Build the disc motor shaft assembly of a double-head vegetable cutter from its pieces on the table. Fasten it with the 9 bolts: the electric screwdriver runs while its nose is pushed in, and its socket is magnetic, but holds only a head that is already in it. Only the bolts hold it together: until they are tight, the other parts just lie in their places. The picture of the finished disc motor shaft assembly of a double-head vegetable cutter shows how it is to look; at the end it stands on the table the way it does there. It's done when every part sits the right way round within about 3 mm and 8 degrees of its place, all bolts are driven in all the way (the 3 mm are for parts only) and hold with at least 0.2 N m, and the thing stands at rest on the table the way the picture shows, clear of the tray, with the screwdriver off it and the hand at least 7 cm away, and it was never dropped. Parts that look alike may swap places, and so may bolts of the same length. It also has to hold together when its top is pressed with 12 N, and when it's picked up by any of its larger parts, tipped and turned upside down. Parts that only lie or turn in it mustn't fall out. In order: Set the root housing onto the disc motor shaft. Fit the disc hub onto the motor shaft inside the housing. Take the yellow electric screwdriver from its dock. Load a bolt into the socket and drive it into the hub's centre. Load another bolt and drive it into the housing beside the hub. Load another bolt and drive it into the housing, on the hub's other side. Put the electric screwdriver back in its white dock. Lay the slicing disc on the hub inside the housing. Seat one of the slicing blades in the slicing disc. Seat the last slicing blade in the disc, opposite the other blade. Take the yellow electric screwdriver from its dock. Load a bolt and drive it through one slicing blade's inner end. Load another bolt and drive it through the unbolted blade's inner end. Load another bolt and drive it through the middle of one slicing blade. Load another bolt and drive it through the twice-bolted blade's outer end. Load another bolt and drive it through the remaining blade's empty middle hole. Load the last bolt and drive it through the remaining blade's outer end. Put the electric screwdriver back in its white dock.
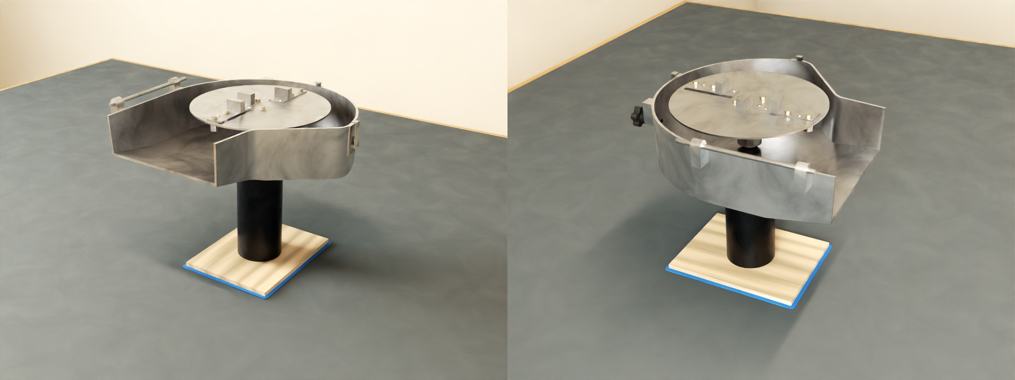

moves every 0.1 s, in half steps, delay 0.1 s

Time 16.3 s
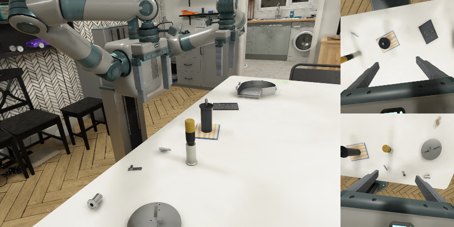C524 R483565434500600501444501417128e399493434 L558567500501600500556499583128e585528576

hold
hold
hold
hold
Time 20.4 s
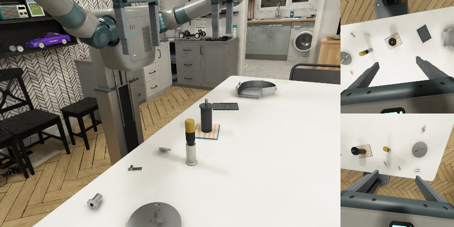C524 R480526429500600501444501417128e394454429 L555528495500600500556500583128e581489571

hold
hold
hold
hold
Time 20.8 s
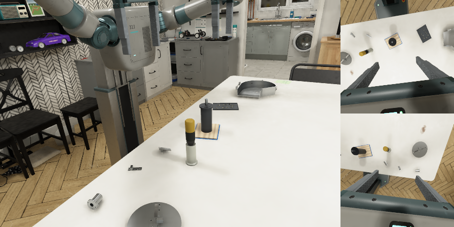C524 R480526429500600501444501417128e394454429 L555528495500600500556500583128e581489571

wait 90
L497508502500500500497
L494532499499500498500e502504503
L490562497498500497493e504498509
L487590493496500495500e504498512
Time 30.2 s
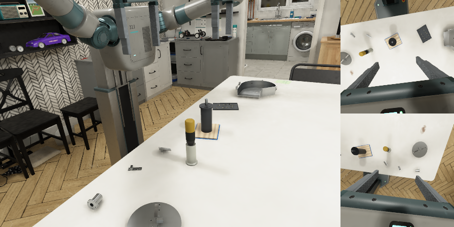C524 R480526429500600501444501417128e394454429 L554530495500600500556500583128e581489571

L484608492495500494488
L481618492495500494500
L481622492495500494496
L481622492494500495500
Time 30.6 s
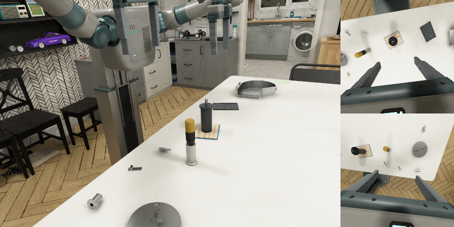C524 R480526429500600501444501417128e394454429 L552546494504600498556499583116e582491572

L482622493494500495500
L481620495492500493500
L480622493494500492500e501566482
L478622491495500494500
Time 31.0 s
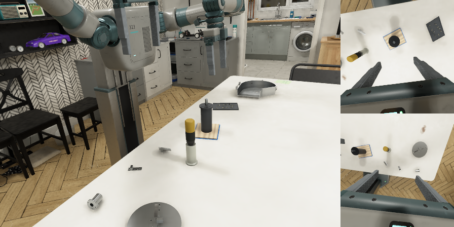C524 R480526429500600501444501417128e394454429 L549566492507600495556500583112e584502570

L480614490495500494503
L484596492
L490568497496500495495
L494538499
